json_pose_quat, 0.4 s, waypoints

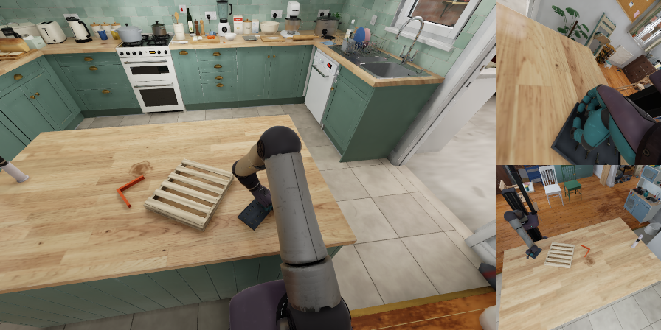R 498 -10 1, -4 -5 -100, -61 -79 6, 4, tips 17 32 106, 18 59 108, 7 44 72, -9 40 64, -22 39 58. Base. Camera 23 144 766, 70 -9 -71, -13 -99 0
{"arm": {"position": [0.498, -0.010, 0.001], "rotation": [0.029, 0.946, -0.324, -0.009], "gripper": 0.004, "thumb": [0.017, 0.032, 0.106], "index": [0.018, 0.059, 0.108], "middle": [0.007, 0.044, 0.072], "ring": [-0.009, 0.040, 0.064], "little": [-0.022, 0.039, 0.058]}, "base": [0.000, 0.000, 0.000]}

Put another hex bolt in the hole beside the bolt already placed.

{"arm": {"position": [0.497, -0.011, 0.012], "gripper": 0.003, "thumb": [0.018, 0.033, 0.106], "index": [0.018, 0.058, 0.108], "middle": [0.007, 0.044, 0.071], "ring": [-0.010, 0.040, 0.064], "little": [-0.022, 0.039, 0.057]}}
